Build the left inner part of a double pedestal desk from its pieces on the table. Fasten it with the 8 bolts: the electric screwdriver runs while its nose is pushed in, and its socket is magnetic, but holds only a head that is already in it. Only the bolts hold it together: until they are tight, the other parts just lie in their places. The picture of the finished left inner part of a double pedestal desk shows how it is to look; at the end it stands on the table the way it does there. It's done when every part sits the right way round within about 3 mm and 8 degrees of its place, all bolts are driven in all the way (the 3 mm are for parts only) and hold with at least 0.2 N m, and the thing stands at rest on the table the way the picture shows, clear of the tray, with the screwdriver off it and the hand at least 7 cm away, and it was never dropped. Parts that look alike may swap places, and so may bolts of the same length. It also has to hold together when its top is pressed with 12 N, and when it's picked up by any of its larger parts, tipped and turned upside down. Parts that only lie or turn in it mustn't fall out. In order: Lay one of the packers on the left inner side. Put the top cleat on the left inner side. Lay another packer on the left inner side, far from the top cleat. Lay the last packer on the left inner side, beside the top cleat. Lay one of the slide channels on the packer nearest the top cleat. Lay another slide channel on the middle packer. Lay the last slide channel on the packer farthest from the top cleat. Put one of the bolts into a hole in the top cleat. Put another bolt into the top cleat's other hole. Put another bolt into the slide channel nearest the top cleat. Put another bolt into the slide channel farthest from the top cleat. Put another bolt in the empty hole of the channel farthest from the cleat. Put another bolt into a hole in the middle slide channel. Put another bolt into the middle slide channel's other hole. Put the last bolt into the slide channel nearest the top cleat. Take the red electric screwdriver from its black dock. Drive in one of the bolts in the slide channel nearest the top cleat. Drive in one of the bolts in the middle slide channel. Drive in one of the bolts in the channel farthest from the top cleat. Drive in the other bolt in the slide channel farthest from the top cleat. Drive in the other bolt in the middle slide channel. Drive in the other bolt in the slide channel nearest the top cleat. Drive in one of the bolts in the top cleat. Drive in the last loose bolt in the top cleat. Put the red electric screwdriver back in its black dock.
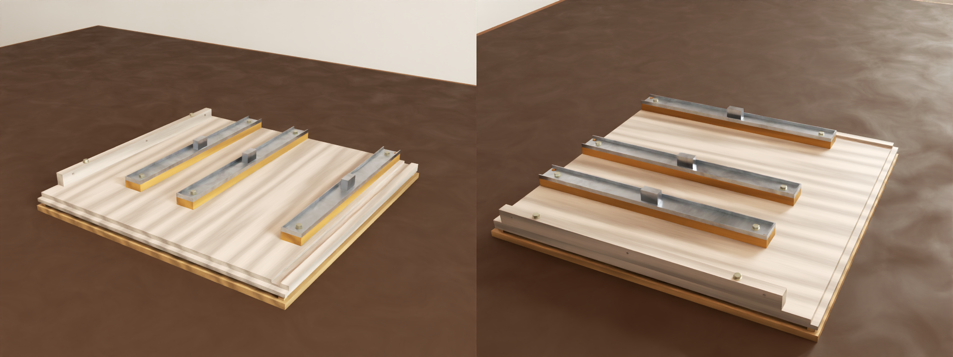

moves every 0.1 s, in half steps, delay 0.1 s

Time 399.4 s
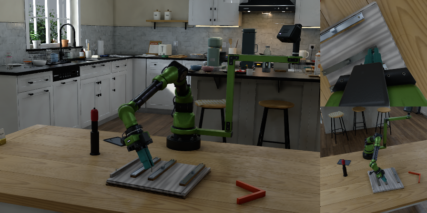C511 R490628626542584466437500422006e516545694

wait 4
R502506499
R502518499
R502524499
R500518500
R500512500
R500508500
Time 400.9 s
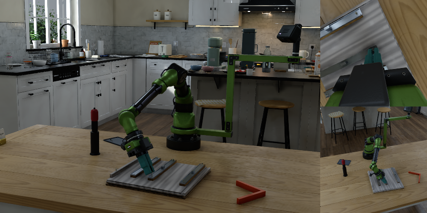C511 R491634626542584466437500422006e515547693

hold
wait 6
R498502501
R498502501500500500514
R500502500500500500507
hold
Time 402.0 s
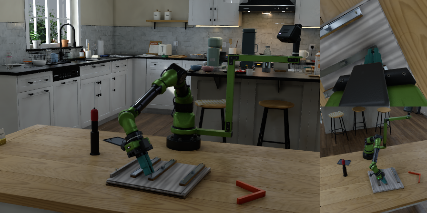C511 R490634626542584466437500422006e515547693

hold
hold
hold
hold
hold
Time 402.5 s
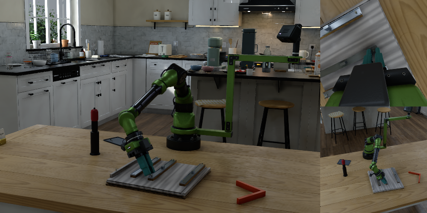C511 R490634626542584466437500422013e515547693

hold
hold
hold
hold
hold
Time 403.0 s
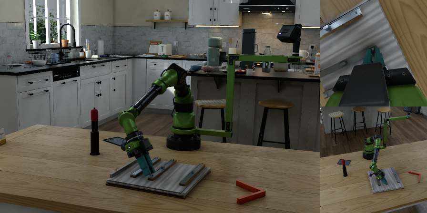C511 R490634626542584466437500422013e515547693

hold
hold
hold
hold
hold
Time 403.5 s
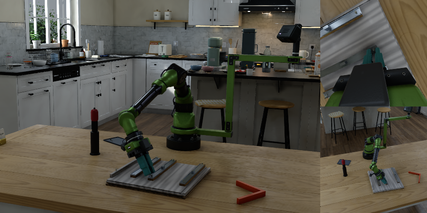C511 R490634626542584466437500422013e515547693

hold
hold
hold
hold
hold
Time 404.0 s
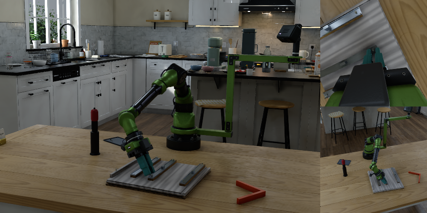C511 R490634626542584466437500422013e515547693

hold
hold
hold
hold
hold
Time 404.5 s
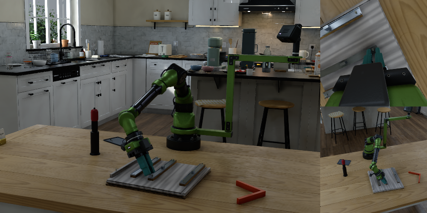C511 R490634626542584466437500422013e515547693

hold
hold
hold
hold
hold
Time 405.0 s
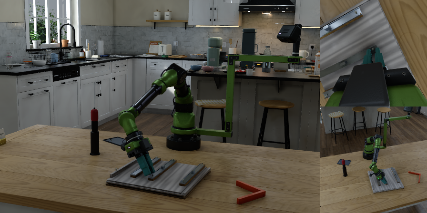C511 R490634626542584466437500422013e515547693

hold
hold
hold
hold
hold
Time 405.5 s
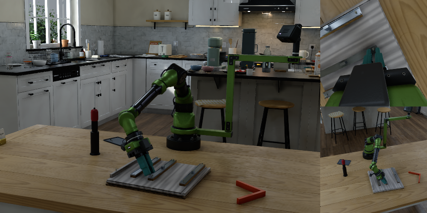C511 R490634626542584466437500422013e515547693

hold
hold
hold
hold
hold
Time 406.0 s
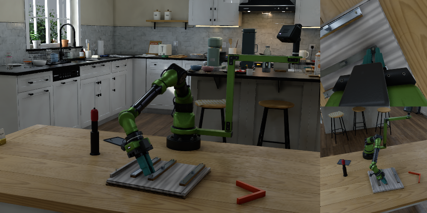C511 R490634626542584466437500422013e515547693

hold
hold
hold
hold
hold
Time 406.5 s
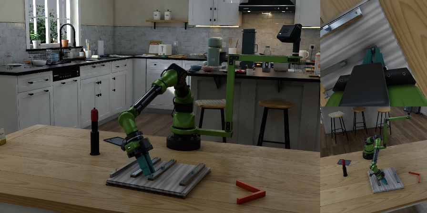C511 R490634626542584466437500422013e515547693

hold
hold
hold
hold
hold
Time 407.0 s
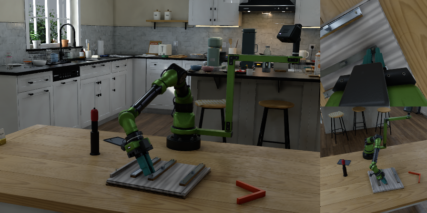C511 R490634626542584466437500422013e515547693

hold
hold
hold
hold
hold
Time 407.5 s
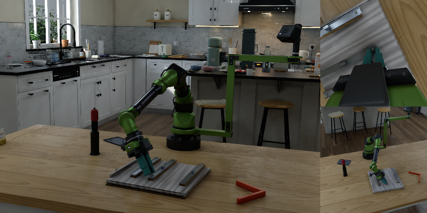C511 R490634626542584466437500422013e515547693

hold
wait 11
R500496500
R500492500
R498484505500504500517
R494478516503510501500
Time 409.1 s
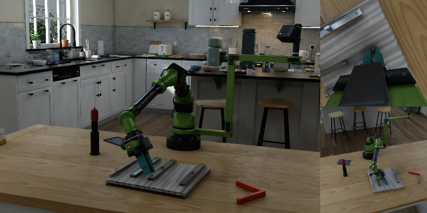C511 R490632626541584465436500423013e516546693

R492474530504520505500
R492474544507530506500
R488476559507538506500
R485482571510544507500
R484488578511550506500e547456544
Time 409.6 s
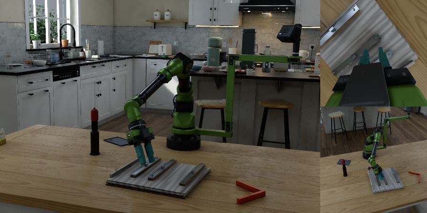C511 R488626638528588461418500442030e522536700

R484490580513552505500
R483492583513550505500
R482498584515550504500
R481502582514552502500e534482530
R479500583513552500500
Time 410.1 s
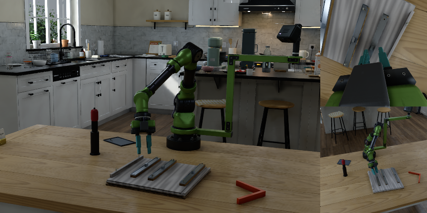C511 R482625663503593465400501492030e535524714

R478498581515552500500
R478500581514550498500e531498510
R480502580514550498500
R482502579514552496500
R483502581513552494500
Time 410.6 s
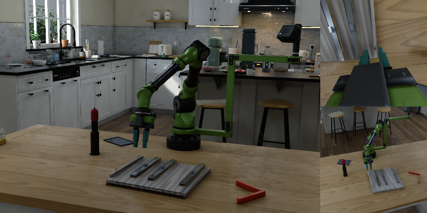C511 R478624683492597477407501536030e541523718

R482502579512550492500
R479502578512550492500e508518474
R480504580512552492500
R478504581511552490500
R477504579508552489500
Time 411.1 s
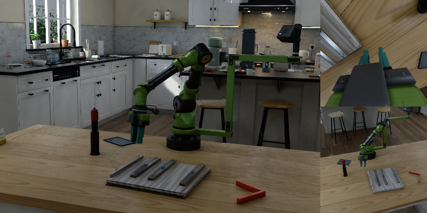C511 R472625707492599493439501579030e542527712

R477502579508550488500
R480500580508550488500e455514475
R480500580506552489500
R480500576503552488500
R477500573503550488500
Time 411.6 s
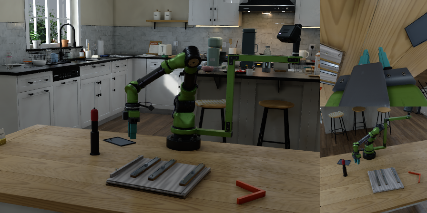C511 R467625727501600499480501598030e532530707

R475500574500550487500
R472500573500552487500e413514498
R469500570499552487500
R466502569497550488500
R462502566497550488500
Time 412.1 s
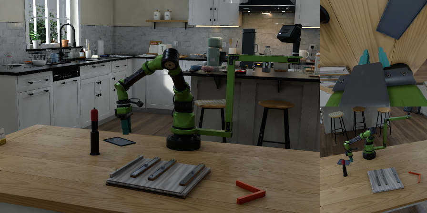C511 R459625746513599495528502596030e509532707

R459502563495550489500e407528528
R458502561493550490500
R457504560493548490500
R456508558494548492500
R455516554492546493500
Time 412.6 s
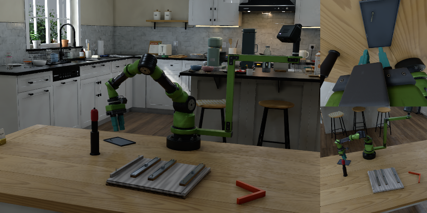C511 R447626763518597482569501572030e484539717

R456524552493542494500
R461528545494536496500
R470530531495528498500e456540534
R480526518496518497500
R490518507497510499500
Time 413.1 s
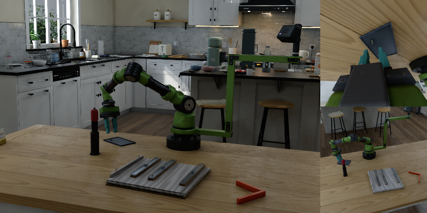C511 R437634775515594469590500544030e466551731

R497510504
hold
R500500500
hold
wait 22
R500506500500500500482
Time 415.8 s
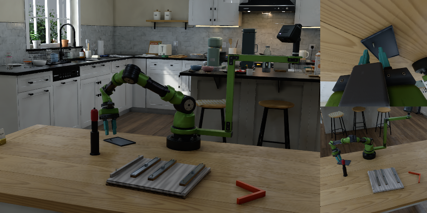C511 R437635776514594469590501543030e465552732

R502516499502500499500
R502524499502498499500
R502526499
R503522501
R500516500
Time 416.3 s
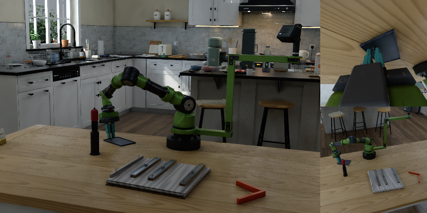C511 R437640775515594469590500544012e464554731

R500510500
R500506500
R500504500
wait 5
R500502500
R500500500500500500488
hold
hold
hold
hold
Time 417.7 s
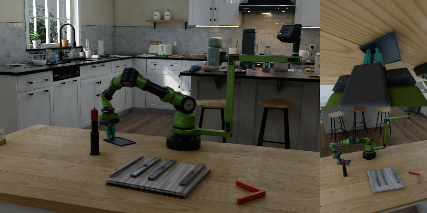C511 R437642775515594469590500543007e463556732

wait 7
R500498500
R499492498
R504486494500492500500
R513484490500482500500
R524488480500468500500
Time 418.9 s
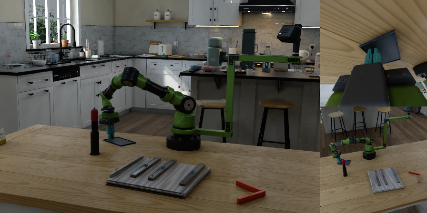C511 R438640775516594470588500547006e465553731

R532494470500456500500
R537496465499448498500
R540498468499446498500e531480468
R540500468500446500500
R538500467500446500500
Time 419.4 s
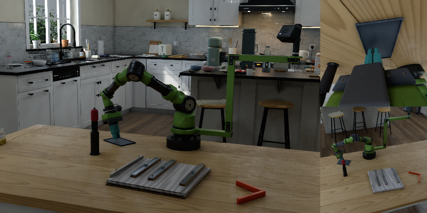C511 R446638767526594478563500578006e471548725

R532502470500450500500
R527506477500460500500
R519508484500474500500
R510508493500488500500
R502506499500496500500
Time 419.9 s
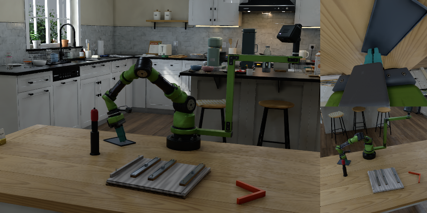C511 R454639760532594491527500596006e480543718

hold
hold
hold
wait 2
R500506500
R500510500501498497514
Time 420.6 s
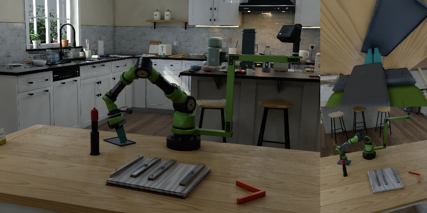C511 R455640760532594491525500597006e480543718

R500508500501498497506
hold
hold
hold
hold
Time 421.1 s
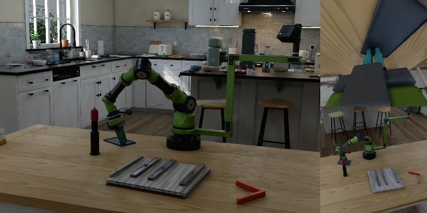C511 R455642760534594492525499597012e479544717

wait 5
Re506466537
hold
hold
hold
R500500500
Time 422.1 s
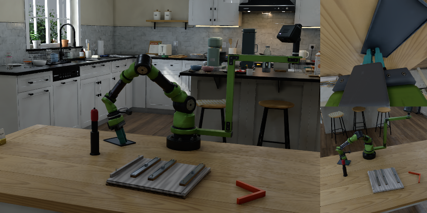C511 R455642760534594492525499597012e479540722

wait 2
R500494500
R500488500
R500478500498500496500
R503466501497500493518
R501458502496500486500
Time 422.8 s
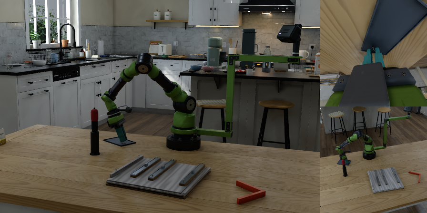C511 R455637760536593491525500597012e481538724

R497454504495500480500
R496458502494502472500
R497468499491502467500
R500484500490500465500
R500500500491500467500
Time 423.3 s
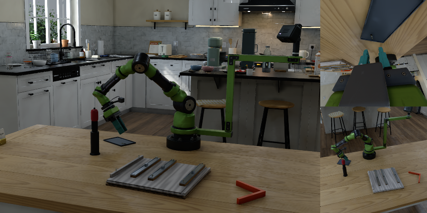C511 R454627760559579485525500597030e474541731

R500514500492500468500
R500520500492500473500
R500522500494500478500
R499522498496502486500
R499518498498502492500
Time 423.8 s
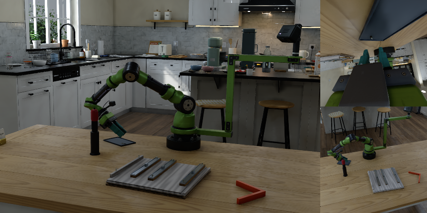C511 R454632760575564480525500597030e465550736

R499512498
hold
hold
hold
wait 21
R498502501500498500482
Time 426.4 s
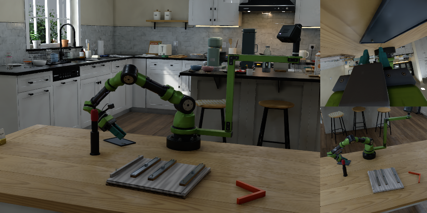C511 R454634760576562480526500597030e463553737

R501512502
R501520502499500498500
R501524502
R501524502
R500520500
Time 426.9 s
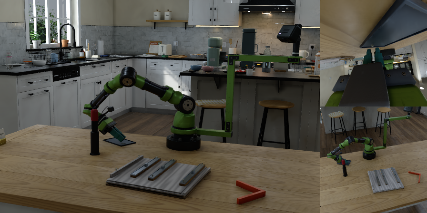C511 R454638760577561480525500597012e461556737

R500512500
R500506500
R500504500
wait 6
R502500499500500500488
hold
